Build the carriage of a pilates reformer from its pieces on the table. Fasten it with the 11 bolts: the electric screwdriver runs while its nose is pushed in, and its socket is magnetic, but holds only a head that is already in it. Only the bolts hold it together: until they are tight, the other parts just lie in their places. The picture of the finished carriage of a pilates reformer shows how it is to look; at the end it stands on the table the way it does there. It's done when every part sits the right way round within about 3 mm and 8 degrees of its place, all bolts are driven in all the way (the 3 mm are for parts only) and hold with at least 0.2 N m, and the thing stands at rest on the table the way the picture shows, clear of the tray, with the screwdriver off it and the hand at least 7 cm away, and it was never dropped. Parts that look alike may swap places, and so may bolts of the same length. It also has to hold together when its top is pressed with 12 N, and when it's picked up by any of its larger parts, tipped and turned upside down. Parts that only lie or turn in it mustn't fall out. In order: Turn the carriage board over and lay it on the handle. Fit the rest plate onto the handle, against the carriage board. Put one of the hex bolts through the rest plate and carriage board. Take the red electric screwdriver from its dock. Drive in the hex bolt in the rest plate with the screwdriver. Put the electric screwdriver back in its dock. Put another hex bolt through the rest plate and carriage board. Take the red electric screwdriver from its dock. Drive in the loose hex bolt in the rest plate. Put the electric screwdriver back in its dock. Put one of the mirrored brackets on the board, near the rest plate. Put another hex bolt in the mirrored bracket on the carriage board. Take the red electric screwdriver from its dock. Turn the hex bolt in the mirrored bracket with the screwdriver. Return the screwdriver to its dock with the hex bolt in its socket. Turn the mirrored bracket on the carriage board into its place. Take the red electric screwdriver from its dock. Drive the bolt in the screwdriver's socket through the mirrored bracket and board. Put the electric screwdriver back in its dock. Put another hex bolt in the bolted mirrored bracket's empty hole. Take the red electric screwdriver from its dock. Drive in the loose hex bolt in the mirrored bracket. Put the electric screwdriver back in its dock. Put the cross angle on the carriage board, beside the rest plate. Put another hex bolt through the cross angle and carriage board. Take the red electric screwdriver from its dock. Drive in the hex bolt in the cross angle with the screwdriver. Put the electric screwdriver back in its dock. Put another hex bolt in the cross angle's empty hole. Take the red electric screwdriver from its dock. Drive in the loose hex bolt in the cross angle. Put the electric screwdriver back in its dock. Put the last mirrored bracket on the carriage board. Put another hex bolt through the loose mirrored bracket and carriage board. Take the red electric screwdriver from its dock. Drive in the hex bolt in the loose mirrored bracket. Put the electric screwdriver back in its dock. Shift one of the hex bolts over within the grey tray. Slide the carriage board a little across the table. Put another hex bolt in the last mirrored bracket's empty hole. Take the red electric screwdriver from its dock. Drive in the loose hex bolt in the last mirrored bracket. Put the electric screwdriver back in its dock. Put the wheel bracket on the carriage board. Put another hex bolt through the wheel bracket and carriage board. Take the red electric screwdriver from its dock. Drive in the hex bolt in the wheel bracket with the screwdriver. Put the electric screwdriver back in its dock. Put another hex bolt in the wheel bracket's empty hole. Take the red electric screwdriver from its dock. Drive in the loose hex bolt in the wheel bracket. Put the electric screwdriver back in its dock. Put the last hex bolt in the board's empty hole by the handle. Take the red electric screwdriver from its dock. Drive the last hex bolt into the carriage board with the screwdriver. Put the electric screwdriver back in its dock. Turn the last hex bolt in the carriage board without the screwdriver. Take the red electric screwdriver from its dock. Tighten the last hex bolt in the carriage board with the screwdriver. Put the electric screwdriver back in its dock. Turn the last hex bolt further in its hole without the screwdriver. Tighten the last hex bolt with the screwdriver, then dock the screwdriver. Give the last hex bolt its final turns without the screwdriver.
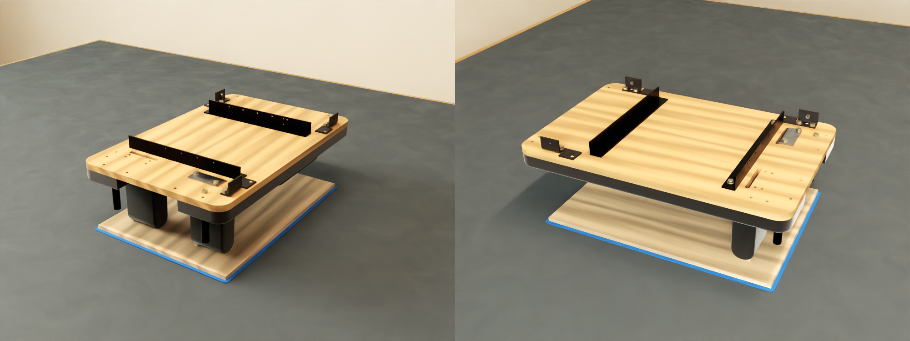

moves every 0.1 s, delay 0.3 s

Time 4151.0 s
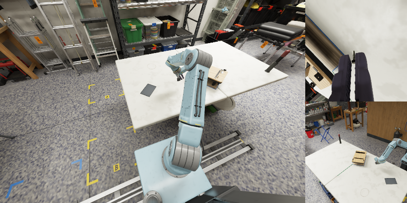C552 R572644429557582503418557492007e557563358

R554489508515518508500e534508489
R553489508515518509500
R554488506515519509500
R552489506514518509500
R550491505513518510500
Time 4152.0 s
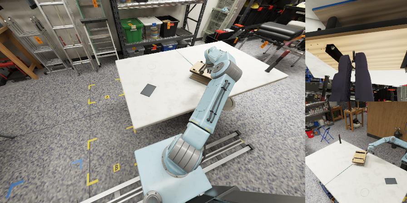C552 R628633436536591520430512571007e589573349

hold
hold
hold
hold
hold
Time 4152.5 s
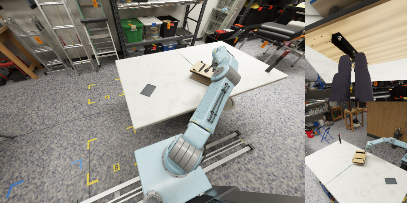C552 R637632437533592523438503579007e592579350

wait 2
B500496500
B500484500
B500469500
B501457500
B501449500
B500445501
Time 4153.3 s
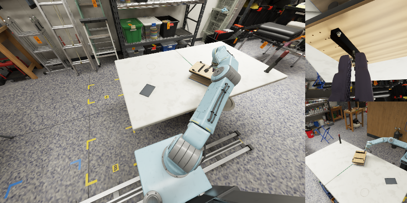C552 R637632437533591523438503579007e590579349

B501447501
B501453500
B500463500
B500477500
hold
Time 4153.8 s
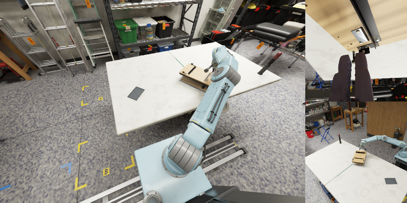C552 R637632437533592523438503579007e589579348

R499499500
hold
hold
hold
hold
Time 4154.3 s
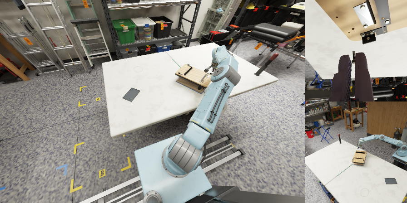C552 R637632437533592523438503579007e592579350

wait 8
R501502500
R503506501
R504510501
R503510501
R502508500
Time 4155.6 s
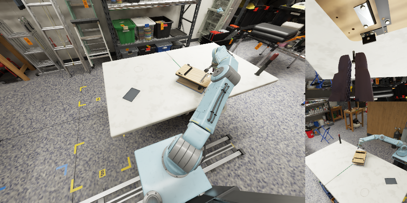C552 R637632437533592523438503579007e592579350

R500505500
R500503499
hold
R500501500
hold
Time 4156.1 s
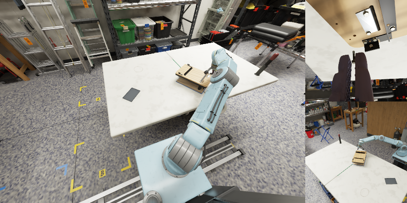C552 R638637438533592523438503579007e592582351

hold
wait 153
R500501500
R499506501
R499510502500501501500
R499509502
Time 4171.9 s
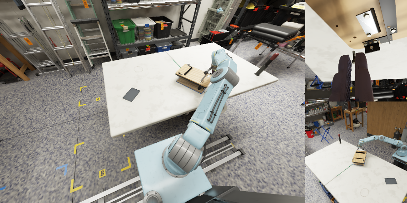C552 R638637438533592523438503579007e593582350

R499507501
R500505500
R500503500
hold
hold
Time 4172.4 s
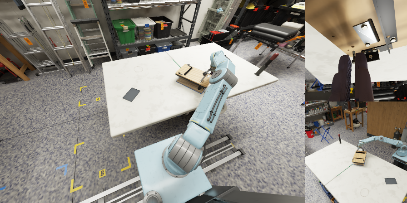C552 R638641438532592523439502579007e593584351

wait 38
R501501499501500500500
hold
hold
R499500500
hold
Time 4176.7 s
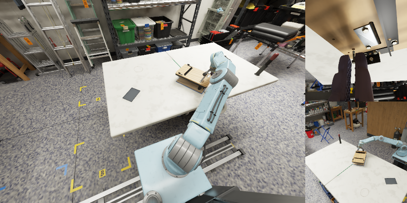C552 R638642438533592523439502579007e593584351

hold
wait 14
R500500500499500500500
R499500501497500499500
R499500501497500499500
hold
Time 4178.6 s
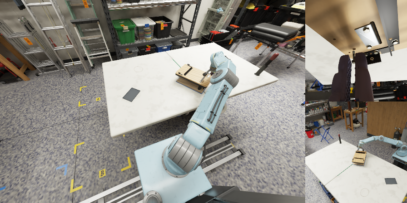C552 R638642438532592523439502579007e593584351

hold
hold
hold
hold
hold
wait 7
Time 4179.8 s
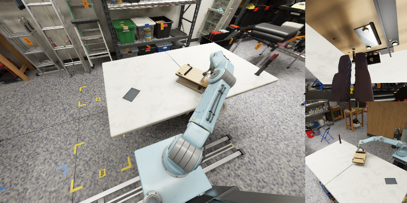C552 R638642438533592520439504579007e592585352

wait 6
R500501500
R500503500
R500505500e500507500
R500506500
R500504500
hold
hold
hold
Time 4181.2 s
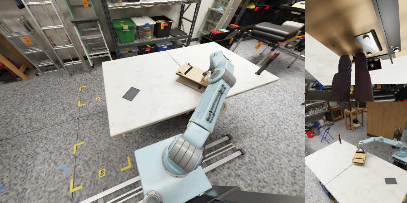C552 R638642438533592520439505579007e592585352

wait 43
R500501500
R500502500
hold
hold
hold
hold
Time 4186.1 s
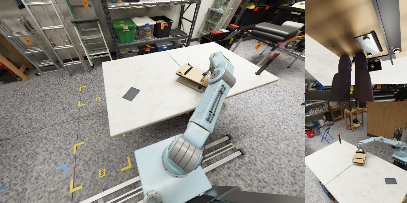C552 R638643438533592520439504579007e592586352

hold
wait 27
R500500500500500500504
hold
hold
hold
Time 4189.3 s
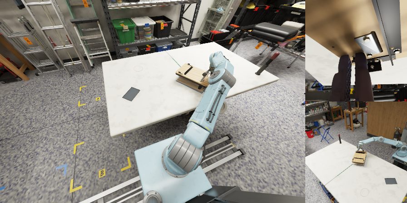C552 R638643438533592520439504579007e592586352

hold
hold
hold
hold
hold
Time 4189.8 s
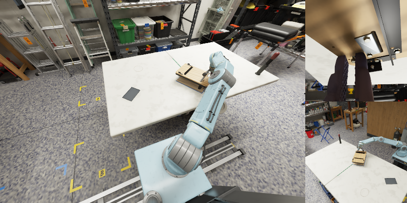C552 R638643438533592520439504579011e592586352

hold
hold
hold
hold
hold
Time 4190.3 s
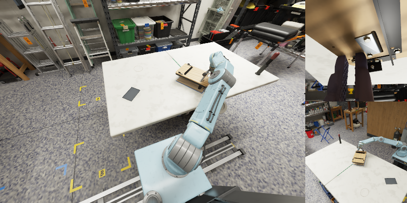C552 R638643438533592520439504579011e592586352

hold
hold
R500499500
R500494500
R500488500e500491500
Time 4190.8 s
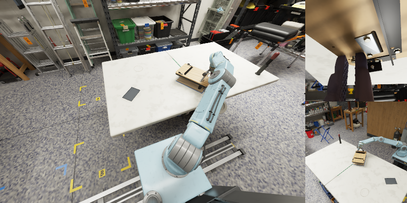C552 R638643438533592520439504579011e592586352

R500485500e500486500
R500489500
hold
hold
hold
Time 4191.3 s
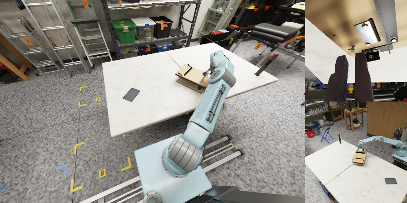C552 R638641438533592521439504579011e592585352

hold
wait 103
R500496500
R500489499499500500535
R495482495496496500500
R487478490492491500500
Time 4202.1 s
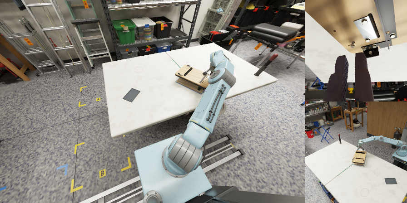C552 R638641438533592520439504579011e592585352

R479475484486485500500
R472475478480479500500
R468476474477476502500
R466474471476475504500
R466474471476474506500
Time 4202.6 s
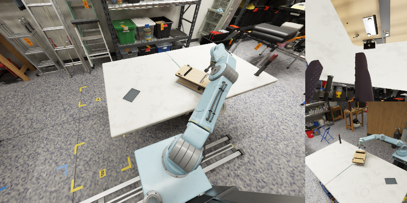C552 R631630433531595511426516566046e589577351

R468474472477474507500
R467475472477474508500
R465475472477475510500e484484498
R467477474479477511500
R471479477482479511500
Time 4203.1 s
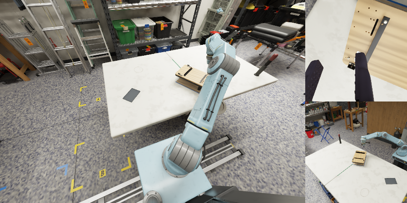C552 R613616418523596482404526513046e580564349

R476482481485483510500
R484486486488488508500
R491493492492493505500
R496497496497497503500
R499499499499499501500
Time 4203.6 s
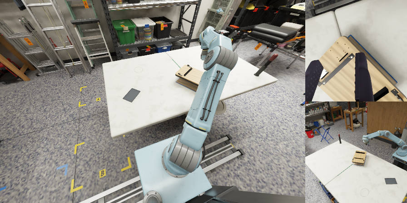C552 R598604406517590459405505470046e572555347

hold
hold
hold
hold
hold
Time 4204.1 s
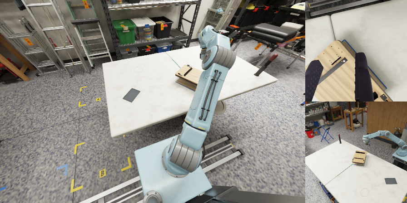C552 R596603404516588456406500465046e570555348

hold
B500497500
B500492500
B501486500
B501480500
B500475500
B500470500
B500465500
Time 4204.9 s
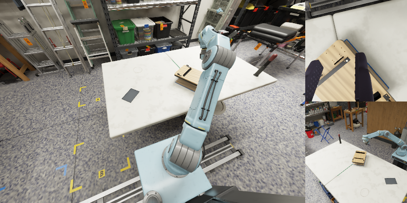C552 R596603404516588456406500465046e570555348

B501460501
B501456501
B500452500
B501448500
B501444500
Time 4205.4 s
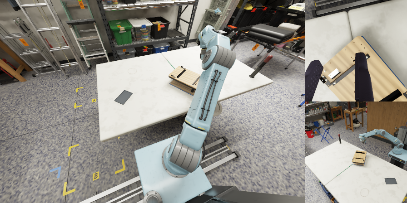C552 R596603404516588456406500465046e570555348

B500441501
B501439501
B501437501
B500433500
R501500499 B501431500
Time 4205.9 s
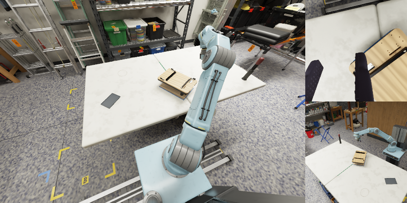C552 R596603404516588456406500465046e569555348

B501430500
B500430501
B501428501
B501429501
B500430500
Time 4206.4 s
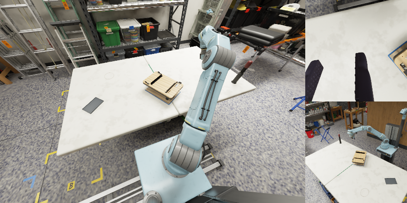C552 R596603404516588455406500465046e570555347

B501430500
B501430500
B500433501
B500435501
B501438501
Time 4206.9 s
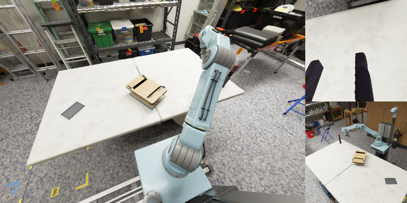C552 R596603404516588456406500466046e570555348

B501440500
B500443500
B500447500
B500452501
B500455501
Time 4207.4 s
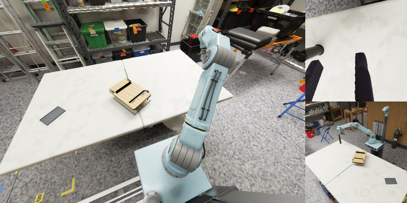C552 R596603404516588456406500465046e570555348

B500460500
B500464500
B501469500
B501474500
B499480500
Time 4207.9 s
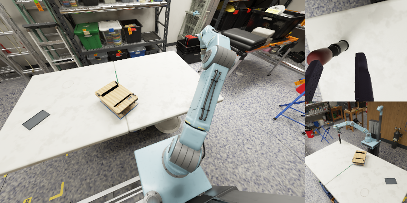C552 R596603404516588456406500465046e570555348

B499486500
B501491500
hold
hold
hold
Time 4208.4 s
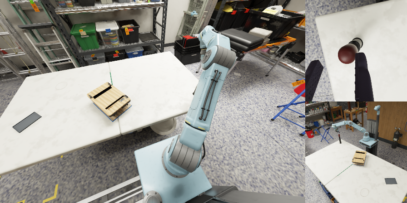C552 R596603404516588456406500466046e569555348

hold
hold
hold
hold
hold
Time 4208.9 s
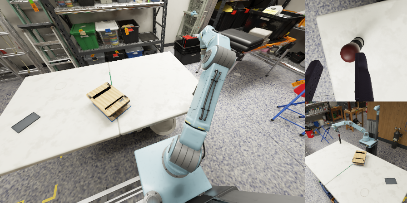C552 R596603404516588456406500465046e570555348

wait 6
R500501499
R499504496500501500500
R499507493
R499510495
R499511499
R500509501
R501507501
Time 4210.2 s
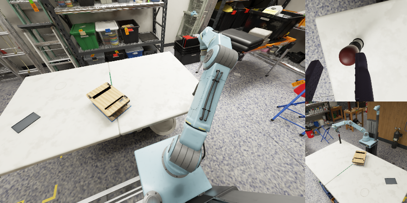C552 R596605403516588455406500466046e571554346

R501504500
R500502500
hold
R500500500
hold
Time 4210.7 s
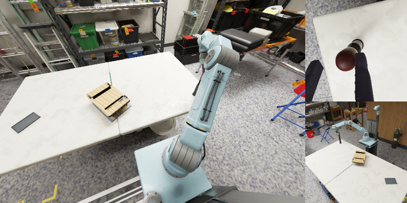C552 R596609403516588455406500466046e572554346

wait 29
R500501500
R500506500500500501500
R499511501499500502500
R498513501498500502500
R498513501499500502500
R499512500
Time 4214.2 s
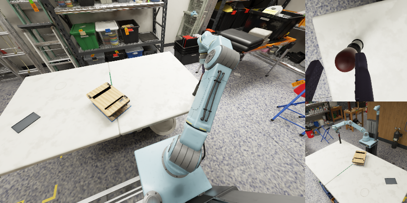C552 R596610403515588455406499466046e572555346

R500511500
R500509500
R501508500
R501508500
R500509500
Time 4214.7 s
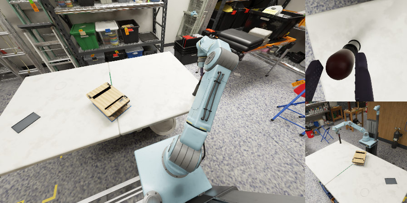C552 R595617403513588454406496466046e574557348

R500509500
R500508500
R501505500
R503502501
hold
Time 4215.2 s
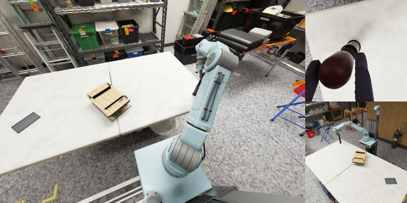C552 R595622403513588454406496466046e575559348

R502500501
R501500501
hold
hold
R500500500499500501480
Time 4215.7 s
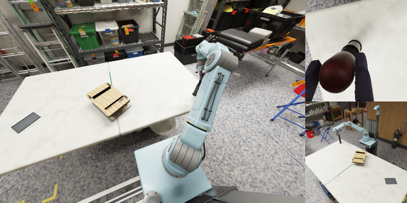C552 R596623403513588454406496466046e575560349

hold
R500500500500500500500
hold
hold
hold
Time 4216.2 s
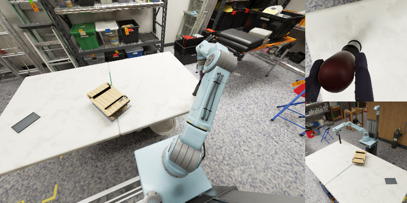C552 R596623403512588453406495466036e575561349

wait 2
R500499500
R500496500
R500492499
R500491499
R500492500
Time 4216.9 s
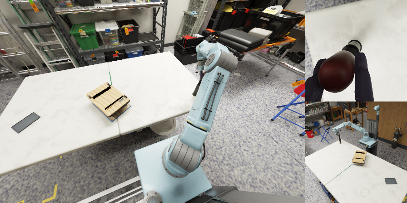C552 R596623403512588454406496466036e575560349

hold
hold
R500499500
hold
hold
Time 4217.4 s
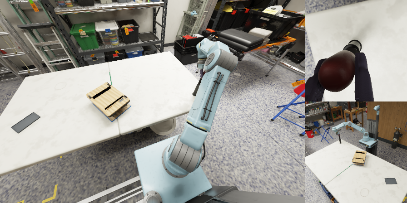C552 R596620403512588454406495466035e574559349

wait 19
R500497500
R500491500
R501483500e499497498
R501474502
R501467502
R499461502
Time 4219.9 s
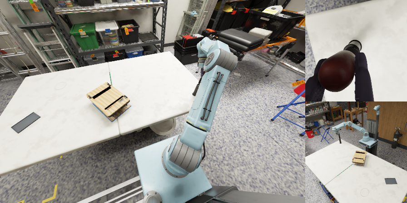C552 R596617403512588454406495466035e574559348

R499459501
R499462500
R500466499
R500474499
R496481498500501500500
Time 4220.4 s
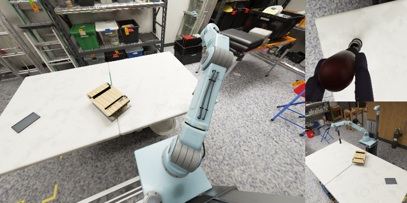C552 R597598404512588454406496466035e569556349

R486484496501504499500
R475486494501506499500
R465493492501507500500
R458500490502509500500
R453501488503510499500
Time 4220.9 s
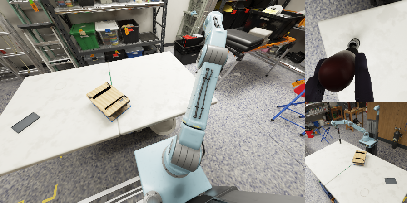C552 R593586403511588454405496470035e563554350

R449501488502511499500
R447502488502512500500
R446502487502512500500
R447502487501512500500
R446504488501512500500
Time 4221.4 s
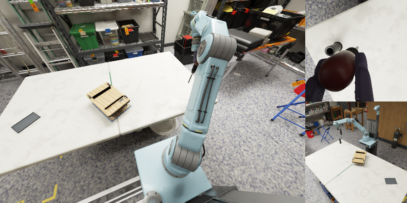C552 R568586397503590456401498488035e557541340

R446503490501512500500
R446501491501512500500
R446502490500512500500
R448503489500512500500
R450503488500512500500
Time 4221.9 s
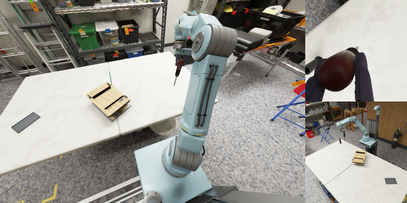C552 R538588391494591459401498510035e548533332

R451503488500512500500
R450502488500511500500
R448501488499511500500
R446501488499512500500
R447501489499512500500
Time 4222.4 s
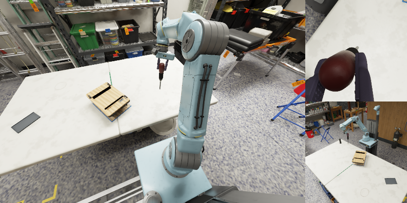C552 R509590385484591461405498532035e538529327

R448501489499512501500
R447502490499512501500
R447503490498512501500
R448504490498511501500
R453501491499510501500
